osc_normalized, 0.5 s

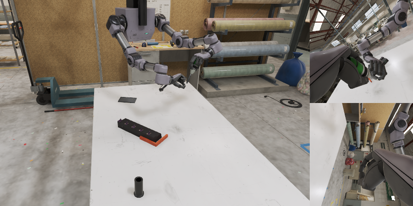R 645 -3 256, 55 66 -51, -65 72 24, 0, tips 15 40 108, 21 51 110, 5 44 67, -12 41 59, -27 39 54. L 650 50 382, -5 -43 -90, 7 90 -44, 29, tips 15 -20 124, 22 -64 125, 5 -64 124, -12 -43 56, -28 -40 51. Base. Camera 1629 -1036 831, -71 55 -45, 60 80 2

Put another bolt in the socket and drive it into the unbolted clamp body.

[0.000, 0.000, 0.000, 0.000, 0.000, 0.000, 0.99, 0.000, 0.000, 0.000, 0.000, 0.000, 0.000, 0.000, 0.000, 0.000, 0.000, 0.000, 0.000, 0.000, 0.000, 0.000, 0.000, 0.000, 0.000, 0.000, 0.000, 0.000, 0.71, 0.007, 0.001, 0.000, 0.000, 0.000, 0.000, 0.000, 0.000, 0.000, 0.000, 0.000, 0.000, 0.000, 0.000, 0.000, 0.000, 0.000, 0.000]
